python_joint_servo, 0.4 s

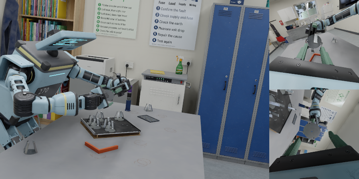R joints 100 46 -74 96 -16 43 154, 541 -61 275, 1 100 0, -51 0 86, 96. L joints 93 41 -62 97 -38 44 -98, 535 38 269, -1 -100 -8, -87 5 -49, 43. Torso joints 370. Base. Camera 1172 -1568 649, -29 94 -20, 94 32 11
right.servo_j([1.749, 0.810, -1.289, 1.670, -0.278, 0.746, 2.690])
right.gripper.move(0.096)
left.servo_j([1.622, 0.722, -1.076, 1.691, -0.659, 0.772, -1.706])
left.gripper.move(0.043)
torso.move(0.370)
base.move(0.000, 0.000, 0.000)

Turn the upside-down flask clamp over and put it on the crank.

right.servo_j([1.745, 0.828, -1.283, 1.667, -0.271, 0.769, 2.685])
left.servo_j([1.876, 0.835, -1.323, 1.802, -0.873, 0.820, -1.315])
left.gripper.move(0.033)
